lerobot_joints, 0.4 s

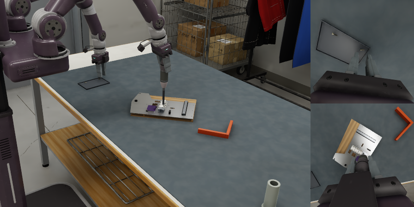R joints 7 40 20 86 0 19 -1, 553 -250 230, 26 -4 -97, -10 -99 1, 36. L joints 10 70 22 65 8 22 -84, 503 255 36, 1 -5 -100, 92 39 -1, 24. Torso joints 818. Base. Camera -430 -1482 845, 54 71 -45, 80 -59 2
{"right_j1.pos": 7.1, "right_j2.pos": 40.1, "right_j3.pos": 19.7, "right_j4.pos": 86.1, "right_j5.pos": -0.3, "right_j6.pos": 19.3, "right_j7.pos": -0.7, "right_grip.pos": 38, "left_j1.pos": 10.2, "left_j2.pos": 69.5, "left_j3.pos": 22.2, "left_j4.pos": 65.5, "left_j5.pos": 7.9, "left_j6.pos": 22.3, "left_j7.pos": -84.3, "left_grip.pos": 26, "t1.pos": 817.5, "forward.pos": 0.0, "left.pos": 0.0, "turn_left.pos": 0.0}

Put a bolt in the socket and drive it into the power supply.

{"right_j1.pos": 9.0, "right_j2.pos": 42.5, "right_j3.pos": 19.0, "right_j4.pos": 83.5, "right_j5.pos": 1.2, "right_j6.pos": 20.1, "right_j7.pos": -3.9, "right_grip.pos": 28, "left_j1.pos": 10.2, "left_j2.pos": 69.5, "left_j3.pos": 22.2, "left_j4.pos": 65.5, "left_j5.pos": 7.9, "left_j6.pos": 22.2, "left_j7.pos": -84.4, "left_grip.pos": 26, "t1.pos": 817.6, "forward.pos": 0.0, "left.pos": -0.1, "turn_left.pos": 0.0}
